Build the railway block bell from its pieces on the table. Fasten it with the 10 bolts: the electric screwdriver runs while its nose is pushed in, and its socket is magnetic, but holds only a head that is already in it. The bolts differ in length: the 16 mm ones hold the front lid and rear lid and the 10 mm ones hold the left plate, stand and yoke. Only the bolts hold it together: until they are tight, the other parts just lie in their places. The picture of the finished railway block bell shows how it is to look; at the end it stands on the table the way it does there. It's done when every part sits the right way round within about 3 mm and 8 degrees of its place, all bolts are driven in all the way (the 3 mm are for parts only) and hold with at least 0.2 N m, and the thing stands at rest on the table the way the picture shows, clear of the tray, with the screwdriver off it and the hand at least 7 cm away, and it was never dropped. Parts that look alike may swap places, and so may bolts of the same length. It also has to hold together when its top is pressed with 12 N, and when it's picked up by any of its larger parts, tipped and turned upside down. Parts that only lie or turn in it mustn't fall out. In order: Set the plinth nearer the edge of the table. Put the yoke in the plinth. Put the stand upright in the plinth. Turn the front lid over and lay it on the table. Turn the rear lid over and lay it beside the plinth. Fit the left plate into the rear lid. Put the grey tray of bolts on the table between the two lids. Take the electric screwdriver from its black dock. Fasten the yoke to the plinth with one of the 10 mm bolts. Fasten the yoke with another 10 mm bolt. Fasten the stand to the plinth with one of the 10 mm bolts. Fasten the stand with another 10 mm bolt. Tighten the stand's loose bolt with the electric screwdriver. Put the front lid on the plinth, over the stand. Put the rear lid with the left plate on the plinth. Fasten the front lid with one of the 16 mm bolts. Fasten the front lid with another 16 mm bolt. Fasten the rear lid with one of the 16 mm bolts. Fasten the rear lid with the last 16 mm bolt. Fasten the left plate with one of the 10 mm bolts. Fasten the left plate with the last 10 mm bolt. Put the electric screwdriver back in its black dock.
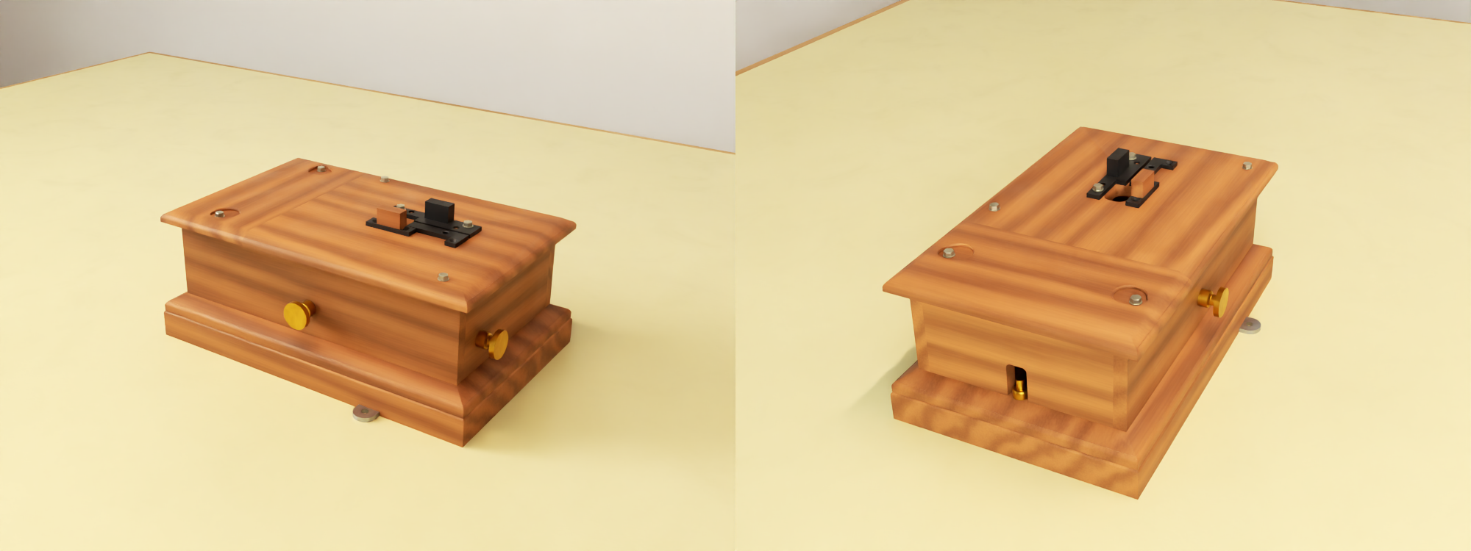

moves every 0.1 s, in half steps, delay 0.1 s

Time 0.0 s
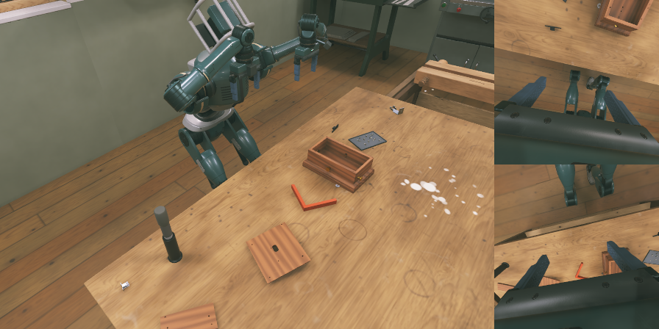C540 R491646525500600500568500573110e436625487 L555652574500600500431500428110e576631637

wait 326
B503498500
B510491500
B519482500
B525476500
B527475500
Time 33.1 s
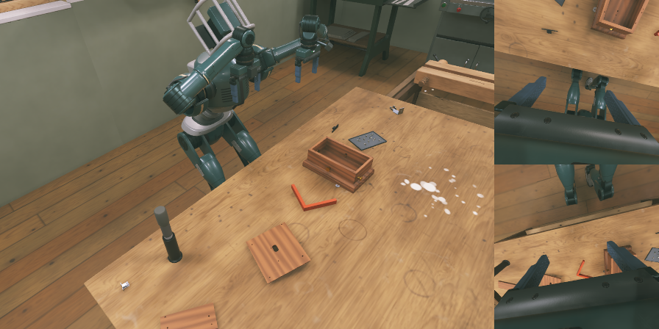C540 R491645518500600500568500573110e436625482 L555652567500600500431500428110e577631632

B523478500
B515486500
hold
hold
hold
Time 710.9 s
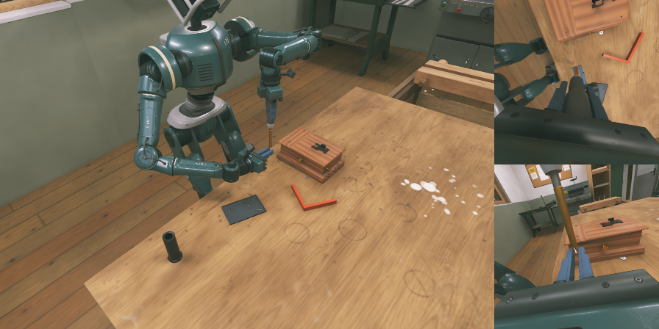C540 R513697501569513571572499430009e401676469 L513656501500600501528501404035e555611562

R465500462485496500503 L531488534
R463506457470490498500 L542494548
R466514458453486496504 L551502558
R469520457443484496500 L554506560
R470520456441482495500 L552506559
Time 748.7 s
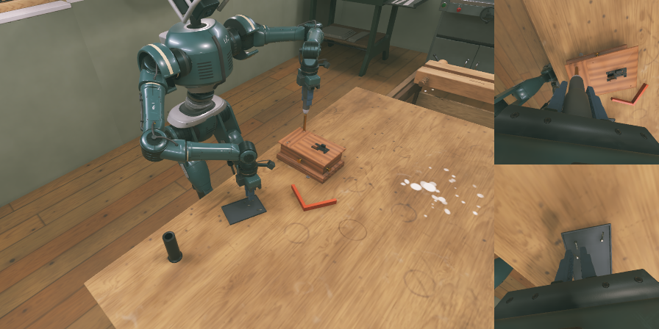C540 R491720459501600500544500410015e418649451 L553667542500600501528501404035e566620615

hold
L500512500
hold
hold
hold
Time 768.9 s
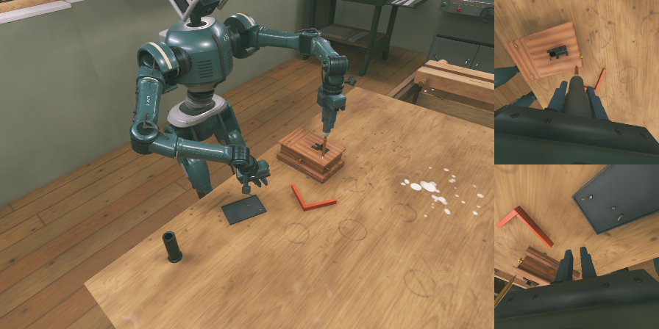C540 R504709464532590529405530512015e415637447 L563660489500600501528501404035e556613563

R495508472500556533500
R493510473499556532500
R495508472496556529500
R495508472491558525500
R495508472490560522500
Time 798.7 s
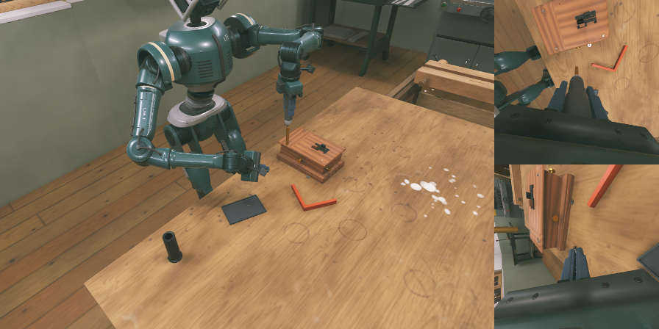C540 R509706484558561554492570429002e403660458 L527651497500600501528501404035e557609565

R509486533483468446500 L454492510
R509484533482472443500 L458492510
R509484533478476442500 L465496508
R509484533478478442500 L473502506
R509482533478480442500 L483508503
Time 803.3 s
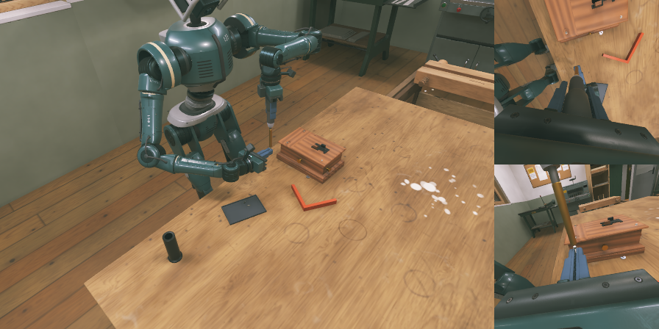C540 R513697501570513570571499430002e402679477 L513656500500600501528501404035e555611562

L500508500
L500510500
L500510500
L500510500
hold
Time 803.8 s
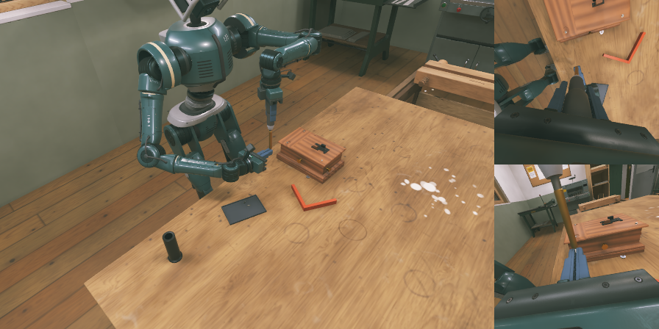C540 R513698501570514570571499430002e402679477 L513658500499600501528501404035e555612562

L499508502
hold
hold
L500502500
L500498500
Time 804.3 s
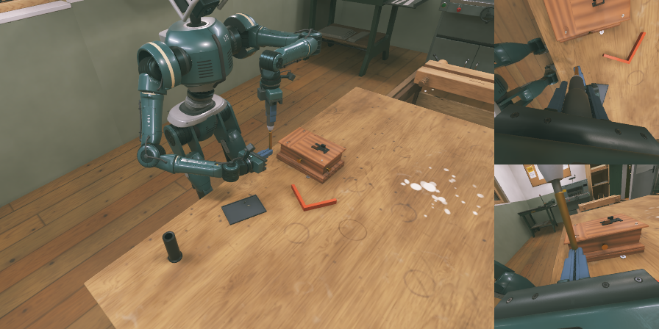C540 R513697501570514570571499430002e402679477 L513659500500600501528501404035e555613562

L500496500
L499496502
hold
hold
L500500500
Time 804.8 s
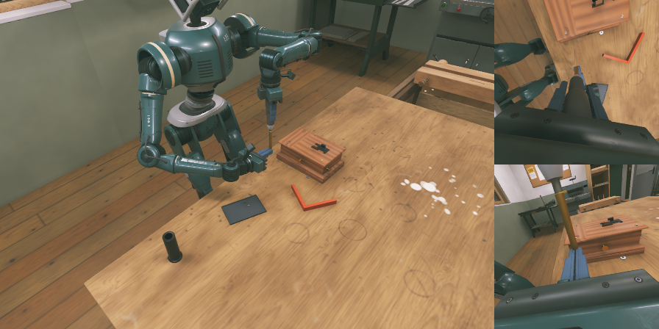C540 R513697501570513570571499430001e402679477 L513658500500600501528501404035e555612562

hold
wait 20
R500500500500500500514
R500500500500500500509 L500496500
L500492500
hold
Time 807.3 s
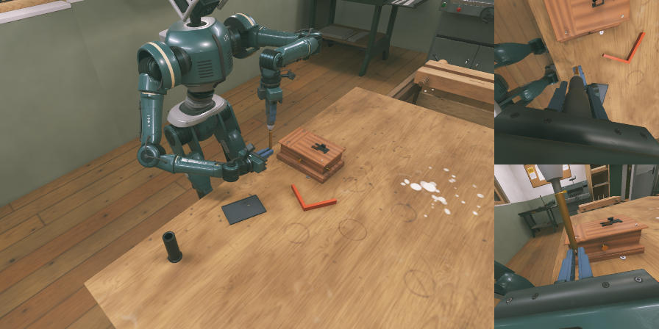C540 R513697501570513570571499430010e402679477 L513658500500600501528501404035e555612562

hold
hold
R498500499 L500496500
R493498492 L506494507
R483496484501500503500 L514490513
R475498473504502511500 L527488523
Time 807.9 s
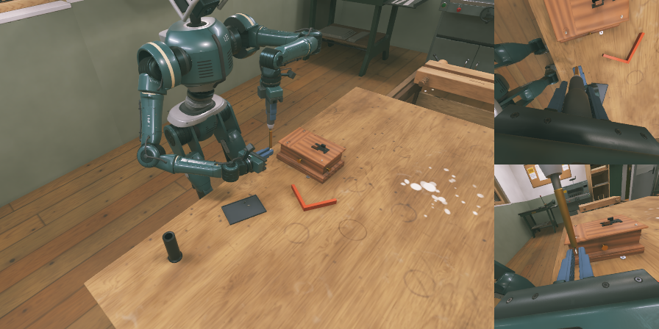C540 R513697500570513570571499430010e401679477 L513657501500600501528501404035e555612562

R472500465508506521506 L541486532
R477506468517512536500 L558492537
R487510475522514549503 L571498543
R493514477523516556500 L580502547
R494514475524518559500 L583500551
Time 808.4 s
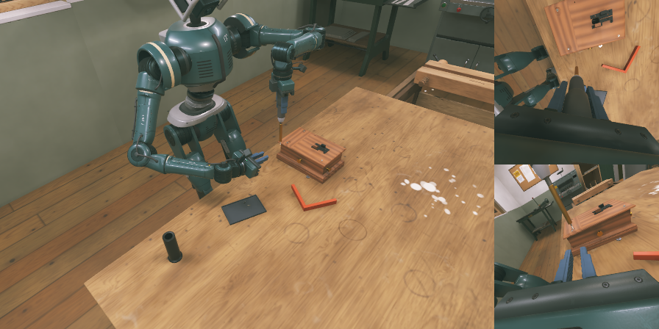C540 R507698493570523567563524426014e396673471 L526655509499600500528501404035e561612574

R490512478525520557500 L583500551
R490512478525522557500 L584500551
R491514476525526557500 L584502551
R492512474523530556505 L583502551
R491512476519534555500 L574500545
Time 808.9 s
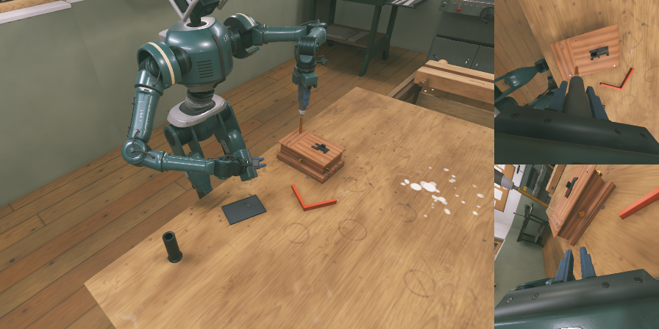C540 R505701487564545562524565428014e396663462 L548656523499600501528501404035e567614594

R489512475519534555497 L564500538
R489512475520536553500 L549510529
R489512475520538553500 L533518519
R488512477517540549500 L516518509
R489512475513544548500 L505514504
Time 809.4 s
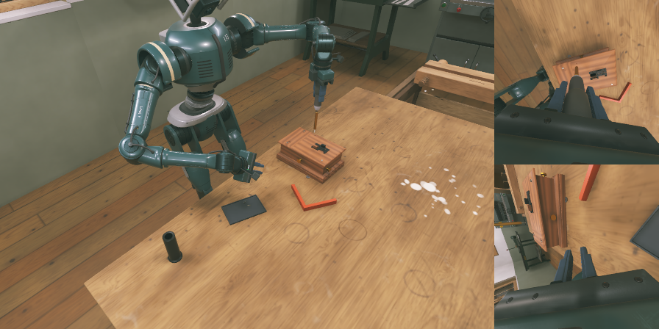C540 R502704480555565553468575442016e398655456 L563658532499600501528501404035e567615606

R490512474512546547500
R490510474512546547500 L500502500
R489510475512548545500
R489510475511550544500
R489512475508552541500
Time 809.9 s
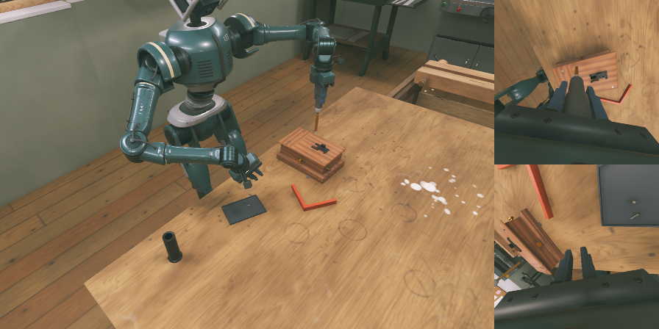C540 R500707474543581540421555474016e402650453 L564660532500600501528501404035e567616606

R490510474504554539500
R490510474501556536500
R490510474501558536500
R488512477501558536500
R489510475500558533500
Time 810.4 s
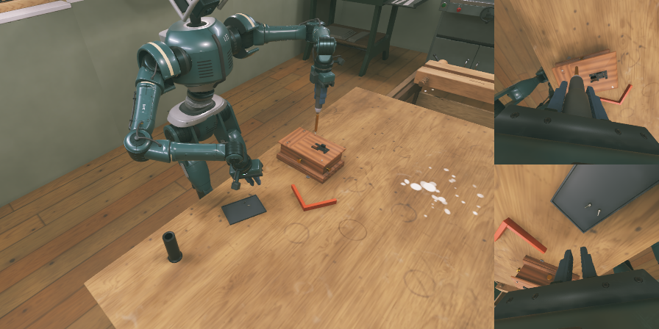C540 R497710467529592526405525520016e406648451 L564660532500600501528501404035e567616606

R487508475496560529500
R489508475492560527500e521492496
R490508474491560525500
R490508474489560524500
R487508476490558522500
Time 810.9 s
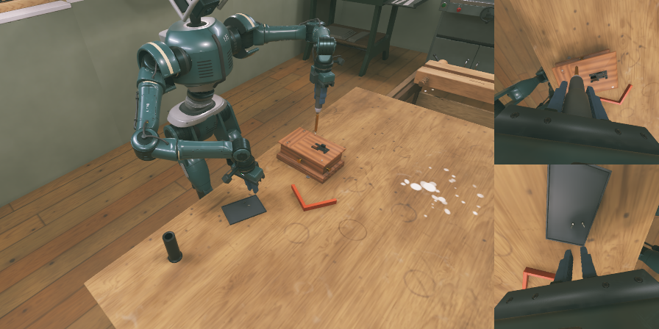C540 R495712460514599510426503567016e412647451 L564660532500600501528501404035e567616606

R489510480491554520500
R492520483493540515500
R496532489496524509500
R495532496498512505500
R498524499
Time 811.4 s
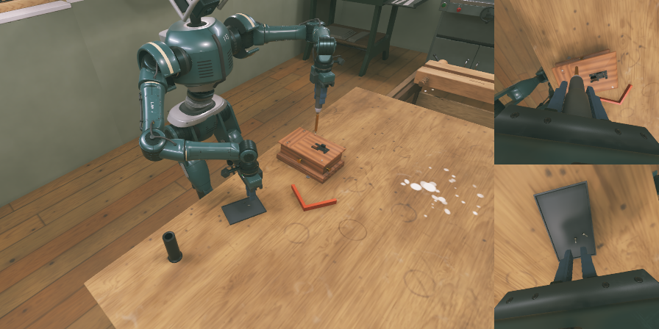C540 R492717455500600500459500591016e418649452 L564660532500600501528501404035e567616606

hold
hold
R500500500
hold
hold
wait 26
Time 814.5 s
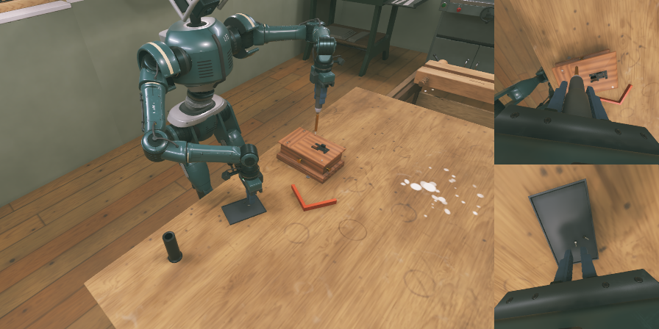C540 R492720455499600500461500592016e418650453 L564660532500600501528501404035e567616606

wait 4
L500502500
L499508502
L499510502
L498508499
L498506499
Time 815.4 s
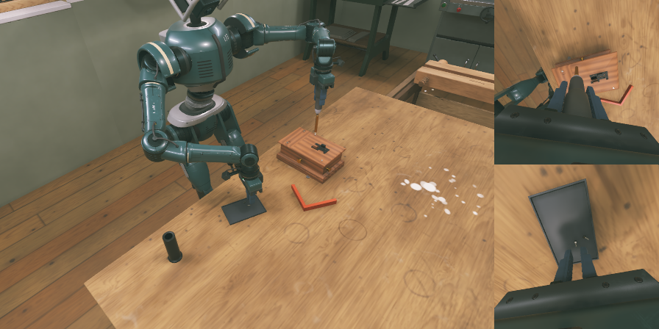C540 R492720455499600500461500592016e418650453 L564662532500600501528501404035e567617607

L498504499
L500502500
hold
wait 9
L500500500
L500506500
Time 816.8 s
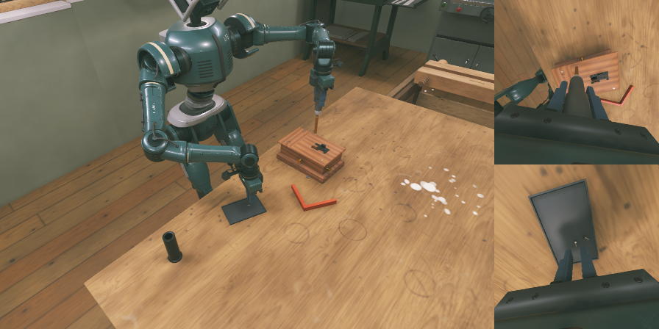C540 R492720455499600500461500592016e418650453 L564663532500600501528501404035e567618607

L500514500
L499518502
L499520502
L500522500
hold
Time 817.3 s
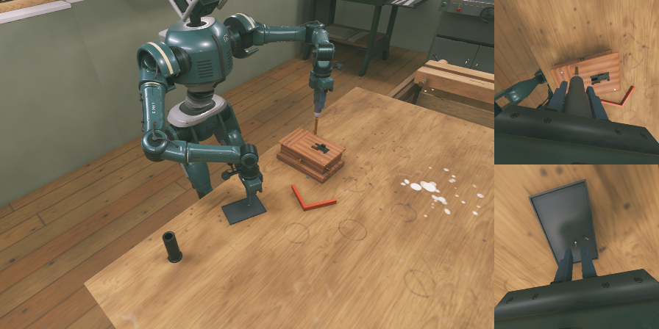C540 R492720455499600500461500592016e418650453 L563666532500600500528500404035e567619607

hold
hold
hold
L502514501
L502512501
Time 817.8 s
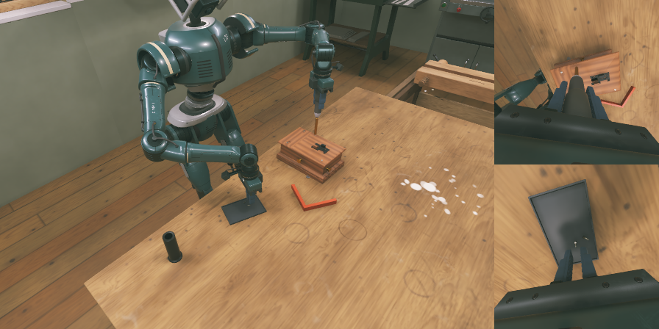C540 R492720455499600500461500592016e418650453 L563666532500600501528501404035e567619607

hold
hold
hold
hold
hold
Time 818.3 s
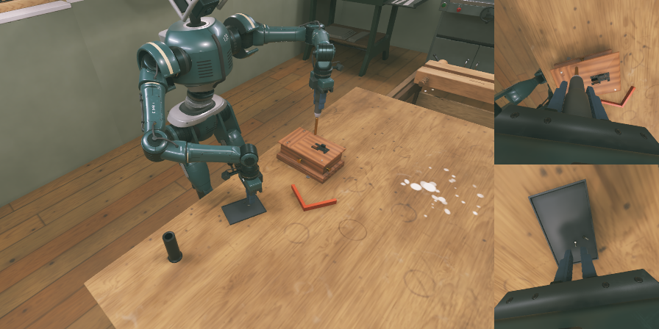C540 R492720455499600500461500592016e418650453 L564666532500600501528501404035e567619607

L500512500
hold
hold
hold
hold
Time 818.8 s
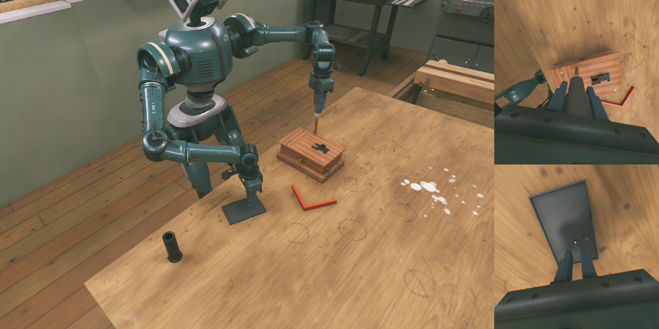C540 R492720455499600500461500592016e418650453 L564666532500600501528501404035e567619607

hold
L500512500
hold
hold
L500512500
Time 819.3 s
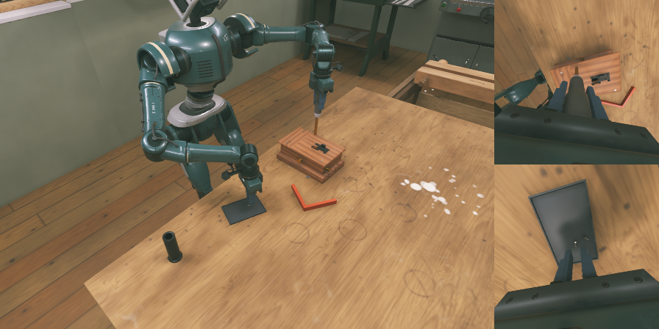C540 R492720455499600500461500592016e418650453 L564667532500600501528501404035e567619607

hold
hold
L500512500
hold
hold
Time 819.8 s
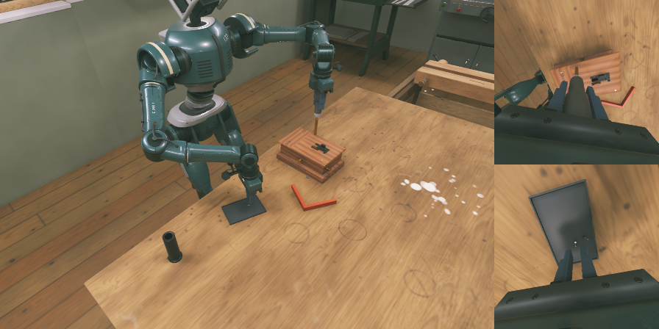C540 R492720455499600500461500592016e418650453 L564667532500600501528501404035e567619607

L500512500
hold
hold
L500512500
hold
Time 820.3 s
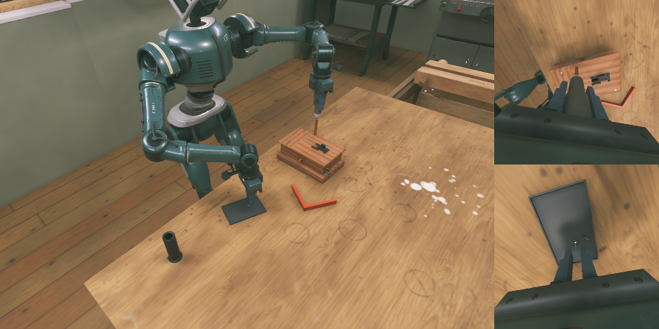C540 R492720455499600500461500592016e418650453 L563667532500600501528501404035e567619607

hold
L500512500
hold
hold
L500512500
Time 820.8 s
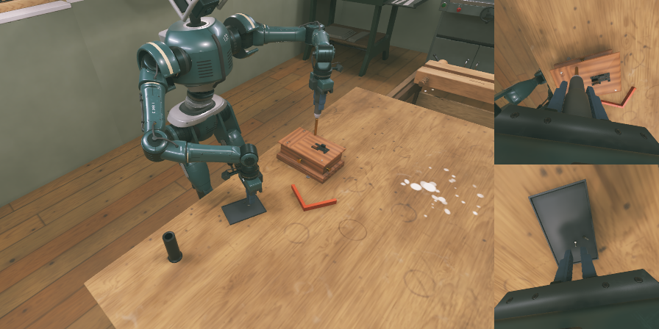C540 R492720455499600500461500592016e418650453 L563667532500600501528501404035e567619607

hold
hold
L500512500
hold
hold
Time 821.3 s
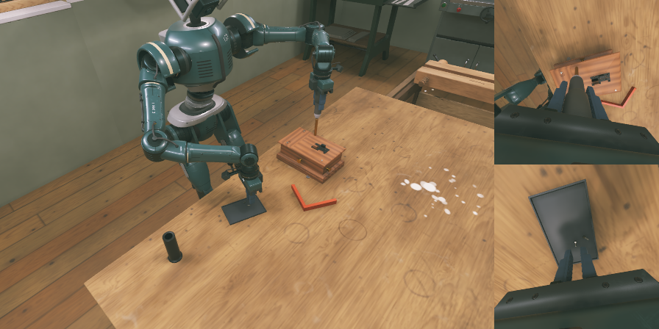C540 R492720455499600500461500592016e418650453 L563667532500600501528501404035e567619607

L500512500
hold
hold
hold
L500512500
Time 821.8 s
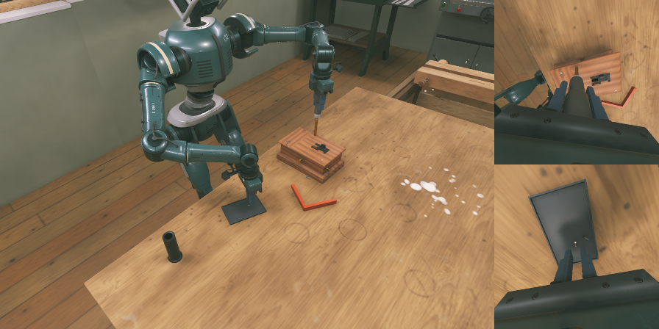C540 R492720455499600500461500592016e418650453 L563667532500600501528501404035e567619607

hold
hold
hold
Le492576494
hold
